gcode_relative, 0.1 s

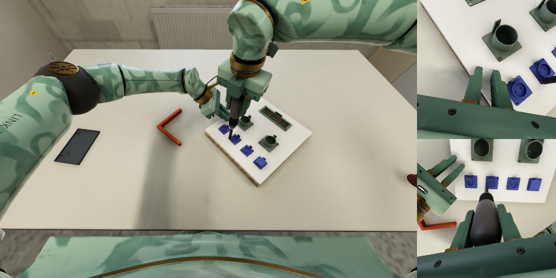R 469 -78 196, 1 0 -100, -57 -82 0, 34. L 568 -73 48, -6 -67 -74, -100 9 -1, 15. Base. Head 0 58. Camera 171 0 511, 53 0 -85, 0 -100 0

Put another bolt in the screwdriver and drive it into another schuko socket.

T1 G91 G1 X0.0 Y0.0 Z0.0 A0.0 B0.0 C0.0 S0.0
T2 G91 G1 X0.0 Y0.0 Z0.0 A0.0 B0.0 C0.0 S14.7
